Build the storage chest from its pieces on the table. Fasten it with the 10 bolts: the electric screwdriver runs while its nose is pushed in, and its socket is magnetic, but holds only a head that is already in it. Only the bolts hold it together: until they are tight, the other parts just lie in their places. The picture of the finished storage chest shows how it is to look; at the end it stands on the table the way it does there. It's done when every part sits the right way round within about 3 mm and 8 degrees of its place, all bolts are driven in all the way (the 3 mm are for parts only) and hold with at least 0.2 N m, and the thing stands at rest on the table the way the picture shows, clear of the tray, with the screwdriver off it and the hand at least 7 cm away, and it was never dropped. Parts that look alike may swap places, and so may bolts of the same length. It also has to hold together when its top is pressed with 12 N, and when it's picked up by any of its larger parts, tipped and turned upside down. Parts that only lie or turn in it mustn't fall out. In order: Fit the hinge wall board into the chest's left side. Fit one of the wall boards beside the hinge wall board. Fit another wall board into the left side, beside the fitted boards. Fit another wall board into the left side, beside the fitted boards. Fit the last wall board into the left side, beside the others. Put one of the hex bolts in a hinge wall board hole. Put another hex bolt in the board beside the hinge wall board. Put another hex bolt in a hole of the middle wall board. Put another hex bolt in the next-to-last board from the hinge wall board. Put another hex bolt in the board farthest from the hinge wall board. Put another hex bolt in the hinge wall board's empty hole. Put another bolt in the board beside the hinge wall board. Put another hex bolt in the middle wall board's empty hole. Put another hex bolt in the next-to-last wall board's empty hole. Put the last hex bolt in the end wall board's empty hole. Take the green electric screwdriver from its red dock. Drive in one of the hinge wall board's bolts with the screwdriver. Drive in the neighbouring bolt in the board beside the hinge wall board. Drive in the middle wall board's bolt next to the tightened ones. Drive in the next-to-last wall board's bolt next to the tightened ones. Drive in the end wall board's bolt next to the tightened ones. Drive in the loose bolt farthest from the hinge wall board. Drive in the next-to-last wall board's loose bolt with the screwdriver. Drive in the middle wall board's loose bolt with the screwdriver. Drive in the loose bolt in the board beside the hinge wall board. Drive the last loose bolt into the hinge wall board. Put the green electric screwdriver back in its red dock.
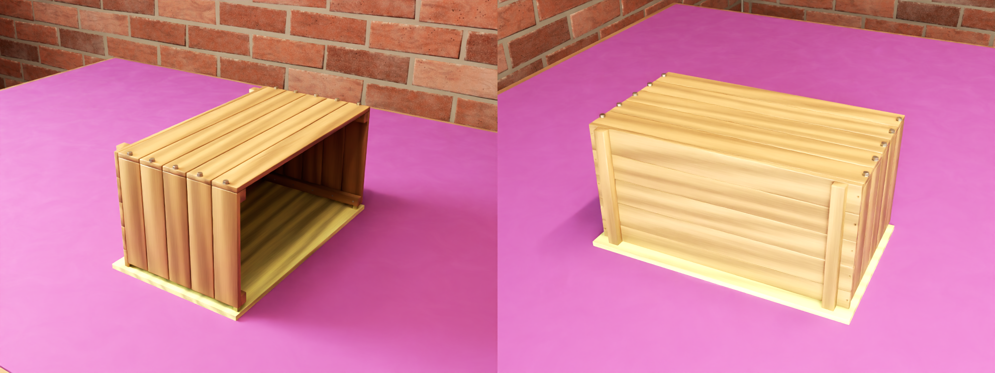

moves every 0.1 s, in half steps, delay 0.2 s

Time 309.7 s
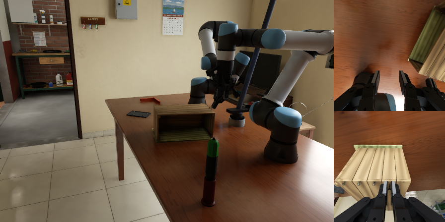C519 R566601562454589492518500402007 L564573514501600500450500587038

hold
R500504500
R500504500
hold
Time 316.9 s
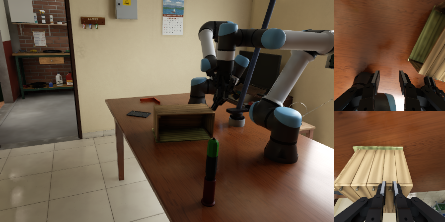C519 R566603563454589492518500402014 L564573514501600500450500587038

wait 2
R503496500
R503490500
R502484501
R503478503
R496470507504498498500
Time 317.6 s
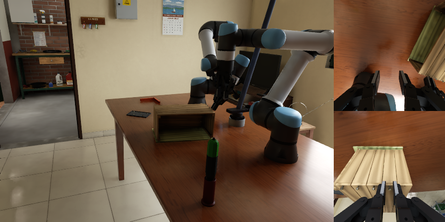C519 R566602562454589492518500402014 L564573514501600500450500587038

R484464515510494498500
R467462527514490496500
R453462539518486497500
R438468547522482495500
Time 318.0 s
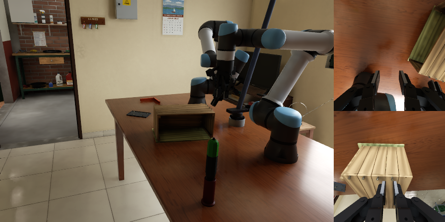C519 R564595565456589494521504402014 L564573514501600500450500587038

R427470551526480494509
R422474554528480492500
R421482556528478492500
R419490557529478491500
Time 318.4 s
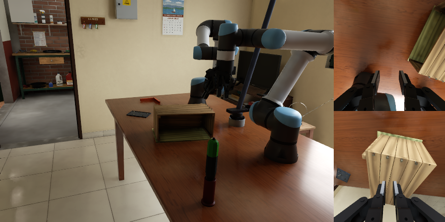C519 R548587577460592505537521409022 L564573514501600500450500587038

R418494559529478491500
R414496561529476491500
R416500557528478489500
R415502559526478488500
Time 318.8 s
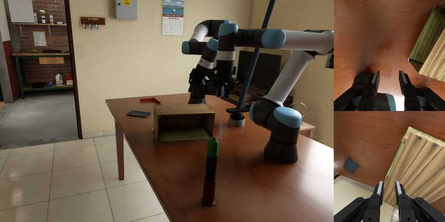C519 R530585590466592518554535424023 L564573514501600500450500587038

R415500562527478487500
R414500561527478487500
R411504561527476487500
R414504558526476485500
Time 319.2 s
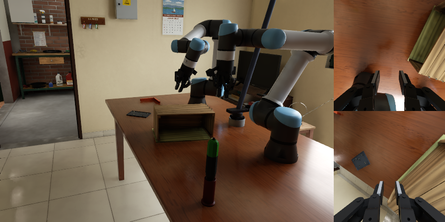C519 R514585601471591528568541439023 L564573514501600500450500587038

R415500559526478485500
R419504557524478484500
R422516554526478482500
R431534549526480482500
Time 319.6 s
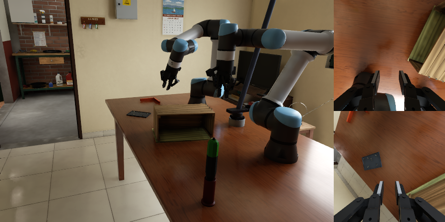C519 R496586614476588540582541460023 L564573514501600500450500587038

R441550547524480481500
R449564541521478481500
R454578535523478480500
R457582532523480480500
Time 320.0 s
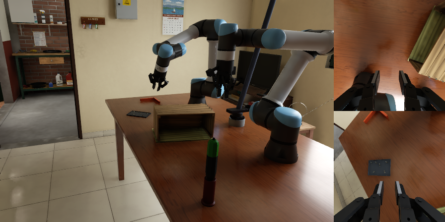C519 R480596626482583552593531482023 L564573514501600500450500587038

R456584530521480479500
R454584529521480479500
R454584532521482479500
R457582529517484480500
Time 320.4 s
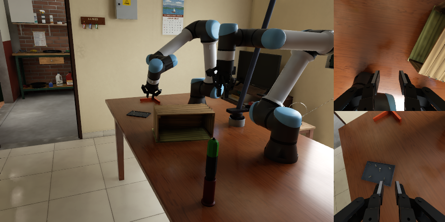C519 R472611632487577562598518498023 L564573514501600500450500587038

R464578524514486483500
R473568516510488488500
R482556511507492492500
R492538503504494495500
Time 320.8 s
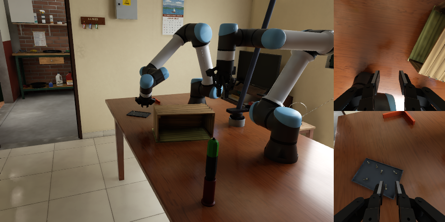C519 R463628638491571570599502511023 L564573514501600500450500587038

R496524502
R499512502
R500506500
hold
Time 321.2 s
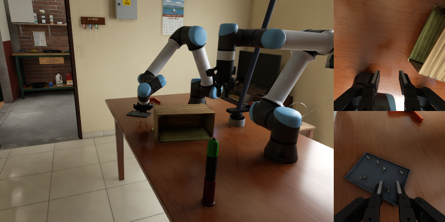C519 R461636639491569572599499514023 L564573514501600500450500587038

hold
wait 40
R500500500500500500489
R500504500500502500500
R498508499
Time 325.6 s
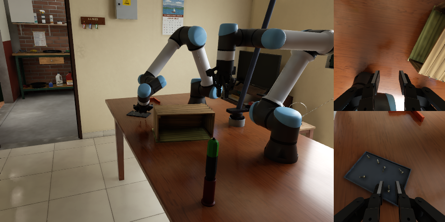C519 R461636639491569571599499514023 L564573514501600500450500587038

R498510499500502500500
R498512499
R498510499500502500500
R500506500
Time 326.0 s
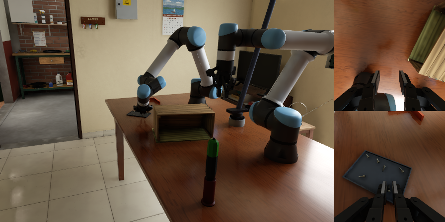C519 R461638639492569571599499512012 L564573514501600500450500587038

R500504500
hold
R500502500
R500502500
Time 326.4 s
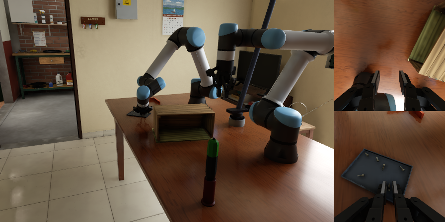C519 R461639639492569572599499512012 L564573514501600500450500587038

R500504500
hold
R500502500
R500502500
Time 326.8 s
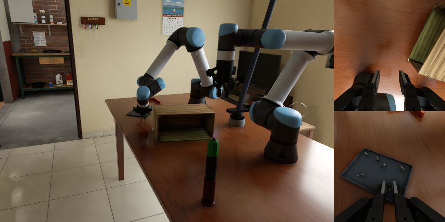C519 R461640639492569572599499512012 L564573514501600500450500587038

hold
R500504500
hold
R502502501500500500489
hold
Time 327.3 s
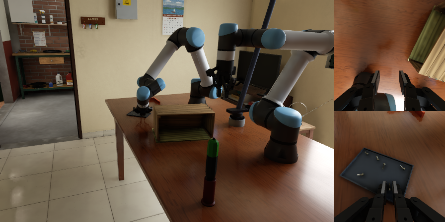C519 R461640639492569572599499512012 L564573514501600500450500587038

hold
R500502500
hold
hold
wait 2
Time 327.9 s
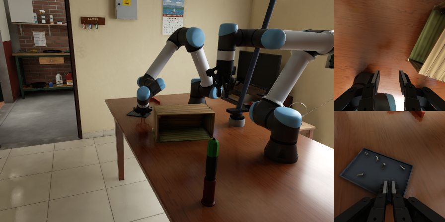C519 R461640639492569572599499512006 L564573514501600500450500587038

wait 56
R500500500
R500494500
R503486500
R507470495497502503500
R511452491495504506500 L500502503
R517434486492508512500
R524424481489510516500
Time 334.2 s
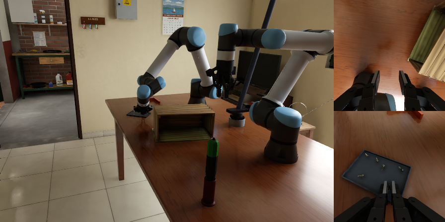C519 R462635638491570571599501511006 L564573514501600500450500587038

R532418475484514518500
R539412470482516521500
R541412467482518524500
R541414467480518523500
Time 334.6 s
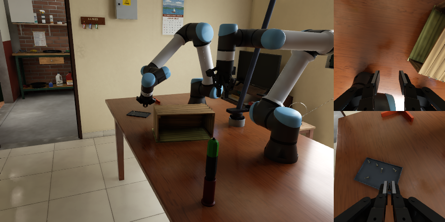C519 R468618633487575564599515502006 L564573514501600500450500587038

R543412466478518523500
R543414466479518521500
R545424462480520520500
R548434459479520521500
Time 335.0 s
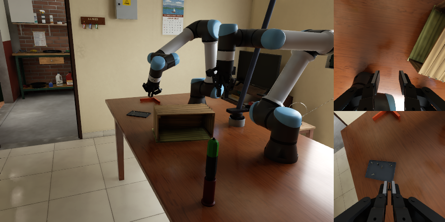C519 R477599626480582554594532486006 L564573514501600500450500587038

R553452456479518519500
R563468451479518519500
R571482445477520517500
R575492440477520517500
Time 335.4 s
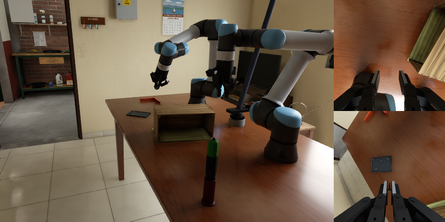C519 R491586615473586543583544465006 L564573514501600500450500587038

R579498436474520518500
R580500434474520518500
R582502436473520516500
R582504438474520515500
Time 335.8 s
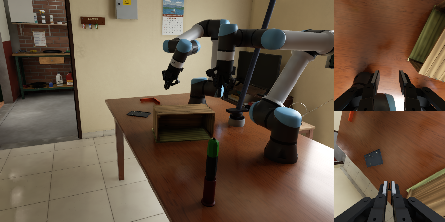C519 R508584602466588532569547445006 L564573514501600500450500587038

R579502439473518513500
R577500437473518513500
R577500437473520513500
R575502438471520512500
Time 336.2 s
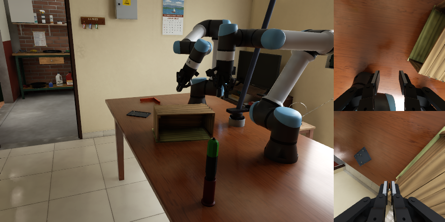C519 R523585589460589521556542429006 L564573514501600500450500587038

R576506439472518511500
R576510439472518511500
R575512438471518509500
R575516438471518509500
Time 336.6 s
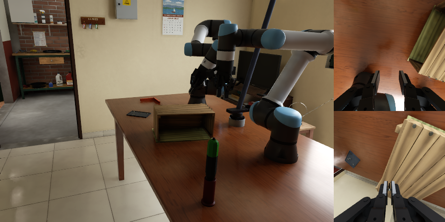C519 R540585576454588510541531414006 L564573514501600500450500587038

R575522438472518508500
R572528441472516508500
R563532448474514506500
R551536459478512505500
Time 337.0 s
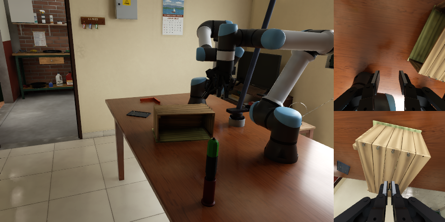C519 R559590561447585498524512404006 L564573514501600500450500587038

R535536472485508503500
R521532481490504502500
R509524489
R503516497
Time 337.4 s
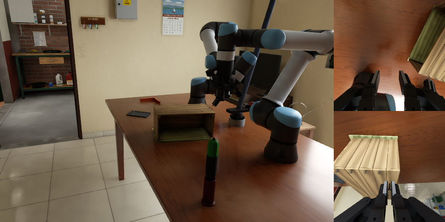C519 R567597555444583491517501402006 L564573514501600500450500587038

hold
hold
hold
hold
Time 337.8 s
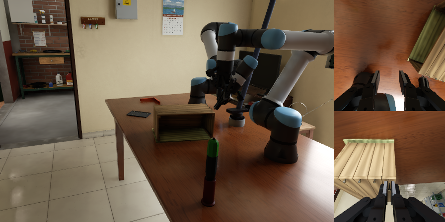C519 R568599554444583491517500402006 L564573514501600500450500587038

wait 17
R500504500
R499508502
R499512502
R499510502
R498508499
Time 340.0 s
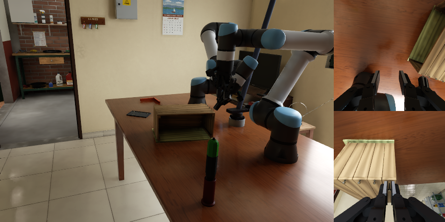C519 R568601554444583491517501402006 L564573514501600500450500587038

R498504499
R500504500
hold
hold
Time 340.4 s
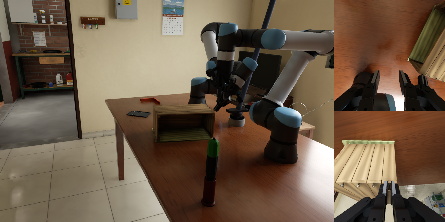C519 R568602554444583491517500402006 L564573514501600500450500587038

hold
R500502500
R500504500
R500504500
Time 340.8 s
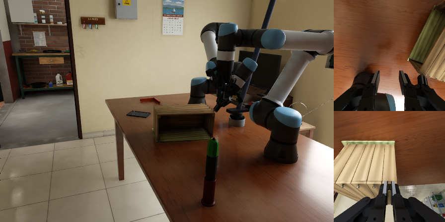C519 R568602554444583491517501402006 L564573514501600500450500587038

R500502500
R500502500
hold
hold
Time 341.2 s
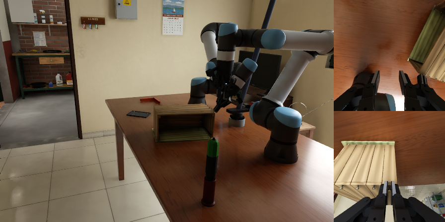C519 R568603554444583491517501402006 L564573514501600500450500587038

hold
hold
hold
hold
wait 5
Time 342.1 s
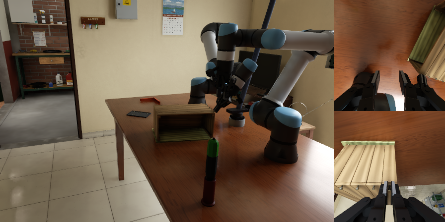C519 R568603554444583491517501402006 L564573514501600500450500587038

hold
hold
hold
hold
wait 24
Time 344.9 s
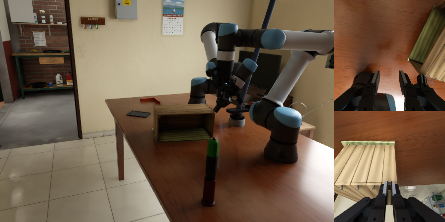C519 R568603554444583491517501402006 L564573514501600500450500587038

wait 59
R500500500500500500514
R500500500500500500508
hold
hold
hold
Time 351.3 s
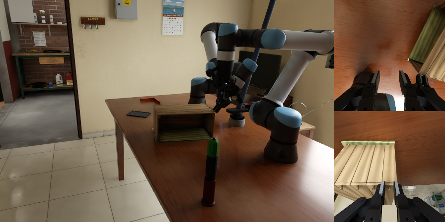C519 R568603554444583491517501402014 L564573514501600500450500587038

hold
hold
hold
R500498500
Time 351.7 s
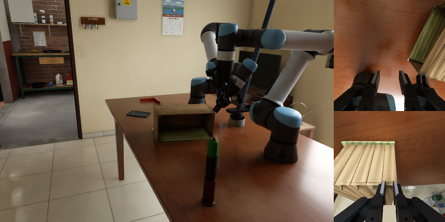C519 R568603554444583491517501402014 L564573514501600500450500587038

R502494501
R504486501
R504478501
R498470506501498498500
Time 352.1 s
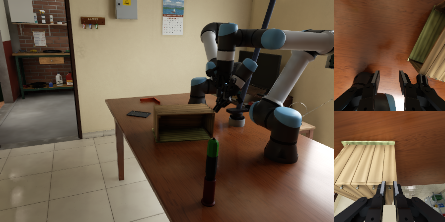C519 R568602554444583491517501402014 L564573514501600500450500587038

R489466516507494495500
R475464529512488489500
R461464540517484486500
R444466550521482481500
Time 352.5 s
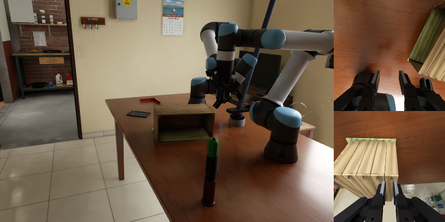C519 R566595557447584491521503402014 L564573514501600500450500587038

R435470557524478478500
R431476562524474478500
R427480564522472477500
R427484564518472476508
